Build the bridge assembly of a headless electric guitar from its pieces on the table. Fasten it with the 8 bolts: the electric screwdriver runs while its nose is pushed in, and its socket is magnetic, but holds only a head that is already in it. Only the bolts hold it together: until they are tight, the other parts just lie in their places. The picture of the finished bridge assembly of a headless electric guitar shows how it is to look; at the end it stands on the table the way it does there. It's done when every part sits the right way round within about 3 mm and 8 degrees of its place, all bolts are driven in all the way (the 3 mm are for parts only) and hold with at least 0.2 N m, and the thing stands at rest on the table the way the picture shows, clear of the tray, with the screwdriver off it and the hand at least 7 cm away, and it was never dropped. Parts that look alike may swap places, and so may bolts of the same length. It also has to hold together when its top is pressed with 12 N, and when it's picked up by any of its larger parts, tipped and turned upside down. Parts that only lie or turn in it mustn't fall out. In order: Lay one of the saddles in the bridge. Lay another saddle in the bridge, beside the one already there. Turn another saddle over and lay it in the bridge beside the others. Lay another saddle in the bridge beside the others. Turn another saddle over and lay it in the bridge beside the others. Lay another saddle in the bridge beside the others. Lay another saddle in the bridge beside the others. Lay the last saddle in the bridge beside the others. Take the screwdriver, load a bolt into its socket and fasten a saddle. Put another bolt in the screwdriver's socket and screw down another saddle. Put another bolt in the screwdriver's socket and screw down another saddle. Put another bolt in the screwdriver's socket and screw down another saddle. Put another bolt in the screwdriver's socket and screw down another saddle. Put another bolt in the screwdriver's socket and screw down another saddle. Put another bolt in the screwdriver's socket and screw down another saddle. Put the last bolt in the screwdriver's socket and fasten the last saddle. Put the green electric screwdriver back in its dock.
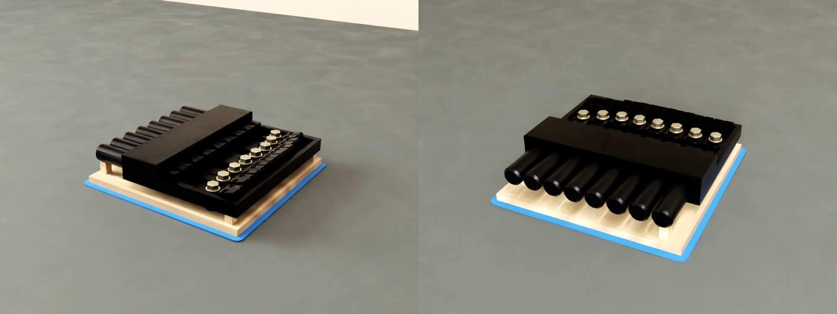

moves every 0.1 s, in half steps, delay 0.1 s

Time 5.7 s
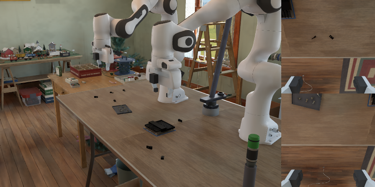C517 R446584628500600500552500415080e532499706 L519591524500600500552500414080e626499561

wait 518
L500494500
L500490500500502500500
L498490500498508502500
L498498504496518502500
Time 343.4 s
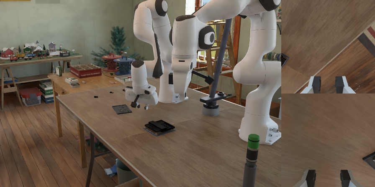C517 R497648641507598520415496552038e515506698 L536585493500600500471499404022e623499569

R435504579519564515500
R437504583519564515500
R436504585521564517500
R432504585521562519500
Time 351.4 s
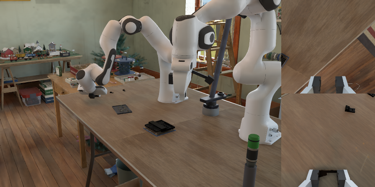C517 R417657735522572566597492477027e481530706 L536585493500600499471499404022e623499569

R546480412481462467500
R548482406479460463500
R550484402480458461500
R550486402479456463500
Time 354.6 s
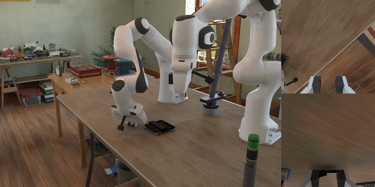C517 R484661605520591537412500548027e488537678 L536585493500600499471499404022e623499569

R500500500500500500511
hold
hold
hold
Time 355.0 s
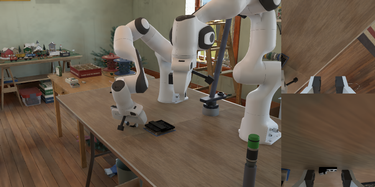C517 R484661605520591537412500548038e488538678 L536585493500600499471499404022e623499569

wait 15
R500494500
R502490502496500502500
R502488502490500506500
R504488502482500511500
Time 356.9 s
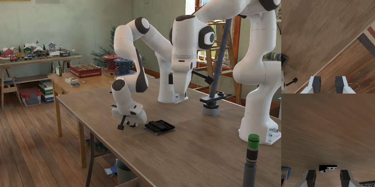C517 R484660605520591536412500548038e488536678 L536585493500600499471499404022e623499569

R506488500471500517500
R508490498465500519484
R506496500465500519500
R508498502467500517500
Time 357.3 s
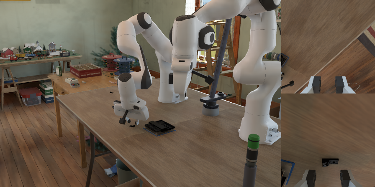C517 R486658605509598518412500548038e491528683 L536585493500600500471500404022e623499568

R506500502475500513500
R504500500486500507500
R502500500
R502500500498500500500
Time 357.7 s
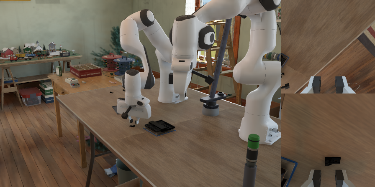C517 R487657606500600501412500548022e495524685 L536585493500600500471499404022e623499569

R500500500
hold
hold
hold
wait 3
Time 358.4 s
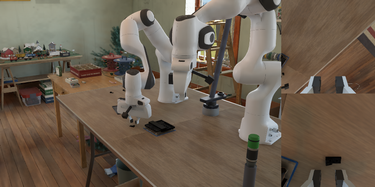C517 R487657606500600500412500548022e495524685 L536585493500600499471499404022e623499569

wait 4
R498502500
R496506500
R496512498
R498514498
R500516498
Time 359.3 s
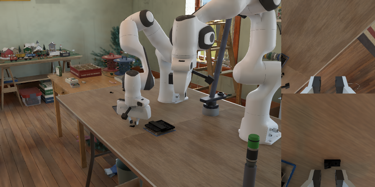C517 R486659605500600500412500548022e494525685 L536585493500600499471499404022e623499569

R500512500
R500510500
R500506500
hold
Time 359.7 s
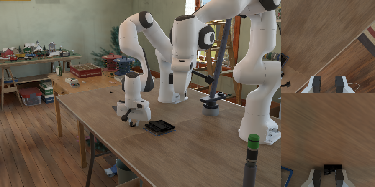C517 R486662605500600500412500548022e493527684 L536585493500600499471499404022e623499569

hold
R500500500500500500485
hold
hold
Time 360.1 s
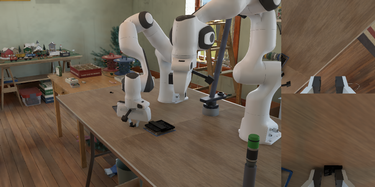C517 R486662605500600500412500548013e493527683 L536585493500600499471499404022e623499569

hold
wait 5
Re492504506
hold
hold
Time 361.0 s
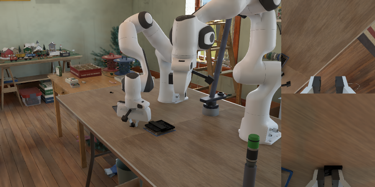C517 R487662605500600500412500548011e492527684 L536585493500600499471499404022e623499569

hold
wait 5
R500496500
R500490500
R506480500500496500500
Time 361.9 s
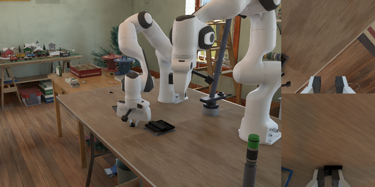C517 R486661605500600500412500548011e492527684 L536585493500600499471499404022e623499569

R516470501500490500500
R532462501500478500500
R548458500500464500500
R568458503500450500500
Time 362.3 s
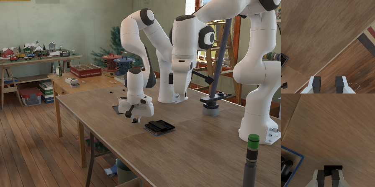C517 R491655606500600499407500537011e495523687 L536585493500600500471499404022e623499568

R584462505502438498500
R594472506502430498500
R598486504500428498500
R594502504500432498500
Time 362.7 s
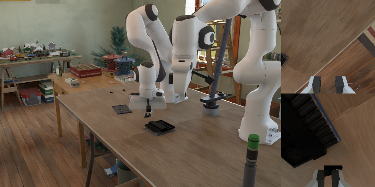C517 R509648606500600500400500491011e500517690 L536585493500600500471500404022e623499568

R584514501500438498500
R568522501500450500500
R550526500500464500500
R530524499500478498500
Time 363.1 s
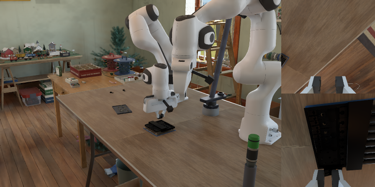C517 R525651607500600500413500451011e500519686 L536585493500600499471499404022e623499569

R512520498
R504512500500498500500
hold
hold
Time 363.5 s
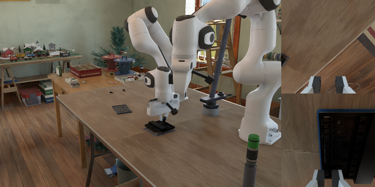C517 R528654607501600500416501445011e499522683 L536585493500600499471499404022e623499569

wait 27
R500502500
R498504500
R498508498500502500500
R500508498500504500500
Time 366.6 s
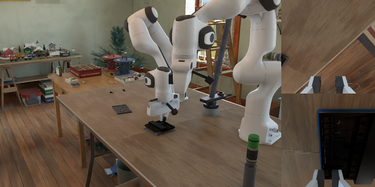C517 R528655607501600500416500445011e499522682 L536585493500600499471499404022e623499569

R502508500500504500500
R502506500
R500506498
R500504498
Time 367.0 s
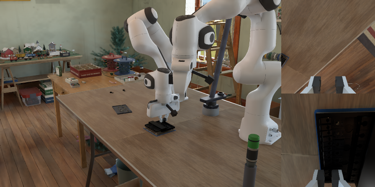C517 R528656606501600500415500447011e499523681 L536585493500600499471499404022e623499569

hold
R500502500
hold
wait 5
R500500500500500500515
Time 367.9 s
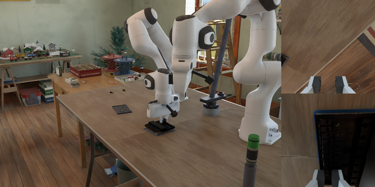C517 R528657606501600500415501447011e498524681 L536585493500600499471499404022e623499569

R500500500500500500508
hold
hold
R500498500500500500503
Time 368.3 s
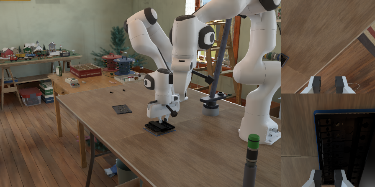C517 R528657606501600500415501447019e498524681 L536585493500600499471499404022e623499569

R500490502
R500480502
R500476500
R500478500
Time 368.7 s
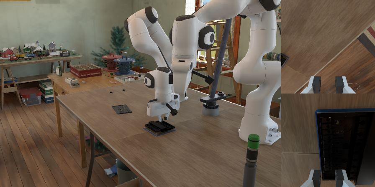C517 R528654606501600500415500447022e499522682 L536585493500600499471499404022e623499569

R500488500
hold
hold
hold
hold
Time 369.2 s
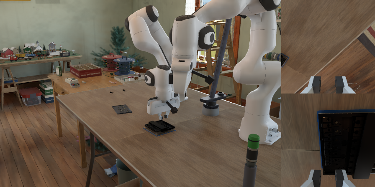C517 R528652606501600500415501447022e500520684 L536585493500600499471499404022e623499569

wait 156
R500498500
R498492502
R494484506500504500500
R484478509500510500500
R469472519500520500500
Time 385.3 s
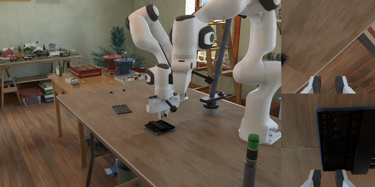C517 R527650607501600500414501449022e501519685 L536585493500600499471499404022e623499569

R451468532500532500500
R436468543500542500500
R426472551500550500500
R422474557502556500500
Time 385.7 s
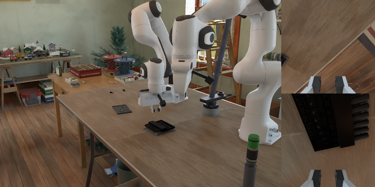C517 R516643614500600499404500472022e505512694 L536585493500600500471500404022e623499568

R422474557502558500500
R422474557500558500500
R417476561500558500500
R417478563502558500500
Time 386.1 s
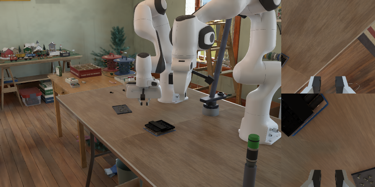C517 R500638627500600499401500514022e514505705 L536585493500600500471500404022e623499568

R425482567502560500500
R435488571502562500500e518490539
R441492580502562500500
R440492586500564500500
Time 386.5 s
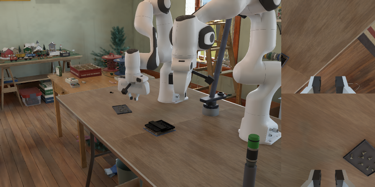C517 R485634641501600500417501556022e521501712 L536585493500600500471500404022e623499568

R442498590500566500500
R442500592502566500500
R446500594502566500500e514500545
R448498596500566500500
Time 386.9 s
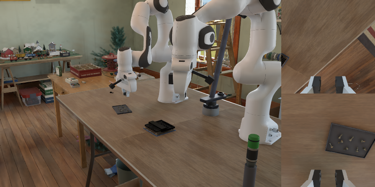C517 R473634660500600500453500588022e521501724 L536585493500600500471500404022e623499568

R450502594502566500500
R450504592502566500500e514498513
R448504588502566500500
R448504588502566502500
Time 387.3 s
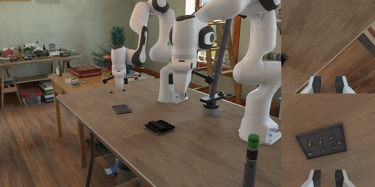C517 R462634680501600500501500600022e524501731 L536585493500600500471499404022e624499568

R446504590502566502500e502498488
R446504590500566500500
R446504588500564500500e491498466
R448506586502562502500e485500463
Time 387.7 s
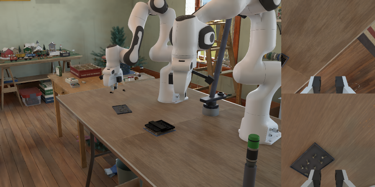C517 R451635699501600499548500588022e525501730 L536585493500600499471499404022e623499569

R457508582502558502500e478506497
R463510581502556502500
R471516585502556500500
R478520589502558500500 L500500500
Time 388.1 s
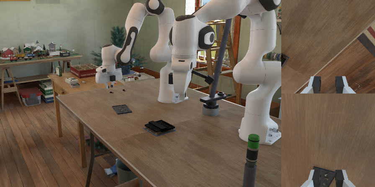C517 R443637716500600500581500559022e521502730 L536585493500600499471499404022e623499569

R486528596502558500500
R490532600502556502500
R492534604500556502500
R492534604500556500500
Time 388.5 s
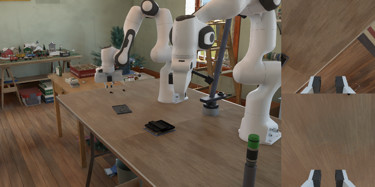C517 R440643737500600500598500520022e516506740 L536585493500600499471499404022e623499569

R492534600500556500500
R492532594502554500500
R495532584502548500500e484528541
R497534572502540500500
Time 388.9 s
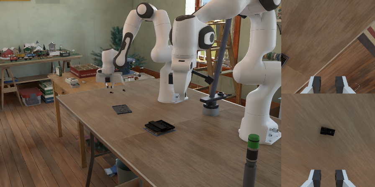C517 R438650758500600500598500479022e512511750 L536585493500600499471499404022e624499569

R500532552502528502500
R499528530502516502500
R500522512500508500500
R500516502500502500500
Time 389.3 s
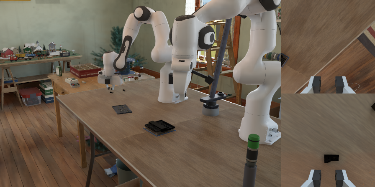C517 R438656768500600500592500460022e509516757 L536585493500600499471499404022e623499569

hold
hold
hold
hold
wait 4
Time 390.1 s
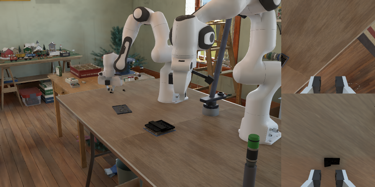C517 R438658768500600500592500460022e508518758 L536585493500600499471499404022e623499569

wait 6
R500504500
R498508500
R498512500
R500514502
R500514502
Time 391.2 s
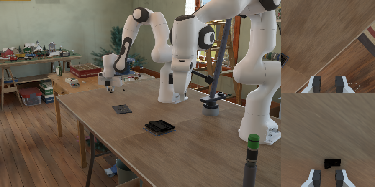C517 R438659768500600500592500460022e507519758 L536585493500600499471499404022e624499569

R498512500
R498508500
hold
hold
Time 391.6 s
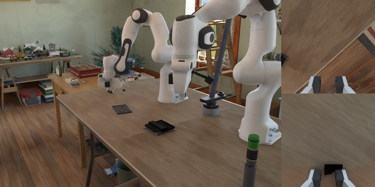C517 R438662768500600500592500460022e505520759 L536585493500600499471499404022e624499569

R500500500500502500485
hold
R500500500500500500500
hold
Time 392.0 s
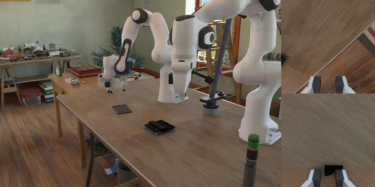C517 R438662768500600500591500459021e505521759 L536585493500600499471499404022e624499569

hold
hold
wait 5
Re483492469
hold
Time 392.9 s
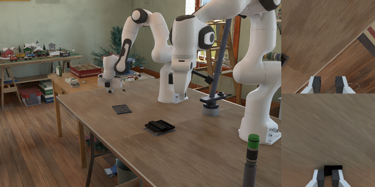C517 R438662768500600500591500460011e505521759 L536585493500600499471499404022e623499569

R500500498
L500500500
R500500498
hold
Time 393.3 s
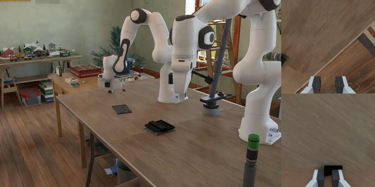C517 R438662767500600500592500460011e503520755 L536585493500600499471499404022e624499569

hold
hold
R500500500
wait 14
R500498500
R500492500
R500486494500496500500
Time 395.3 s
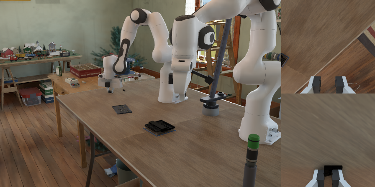C517 R438662768500600500592500460011e503520755 L536585493500600499471499404022e623499569

R501482484500490500500
R501482466500480500500
R502482444500468500500
R503484424500456500500
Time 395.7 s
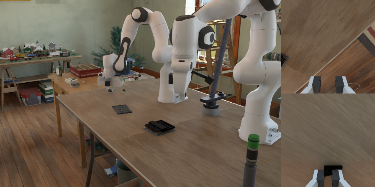C517 R438658764500600500594500467011e505517753 L536585493500600499471499404022e624499568

R504490408500446500500
R504496400500440500500
R502498394500440498500
R502496390498440498500
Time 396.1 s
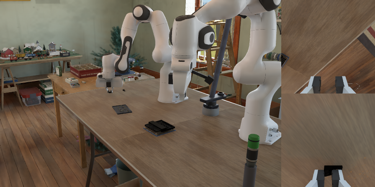C517 R439656746500600501600500504011e505514747 L536585493500600499471499404022e623499569

R507496388498438500500
R512496392498438500500
R518496399500438500500
R526494405500436500500e499496482
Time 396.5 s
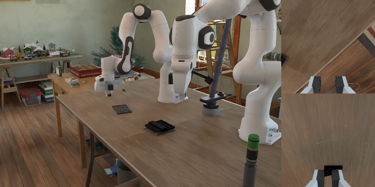C517 R440655723500600500588500548011e503513741 L536585493500600499471499404022e623499569

R538492405498434500500
R548492406498432500500
R554496406498432498500
R556498408500432498500
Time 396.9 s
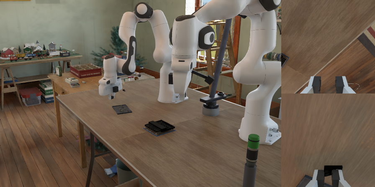C517 R448654703499600500554500584011e503511736 L536585493500600499471499404022e624499568

R552500406500432500500 L500500500
R550500406498432500500
R552498410498432498500
R552494410498432498500
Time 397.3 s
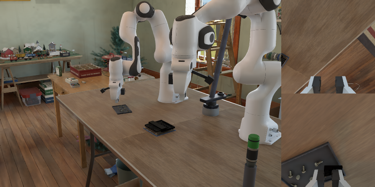C517 R459653683500600500506500600011e502511730 L536585493500600499471499404022e623499568

R550492408500434500500
R548492408500434500500e483510483
R550494410498432500500
R552498410498432498500
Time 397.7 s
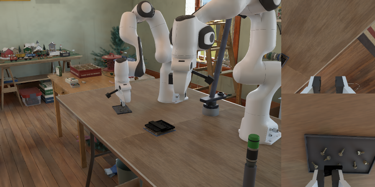C517 R469652664500600501457499590011e500511725 L536585493500600499471499404022e623499568

R554498410500432498500
R556498412500434500500
R557494416498434500500
R565494423498436500500
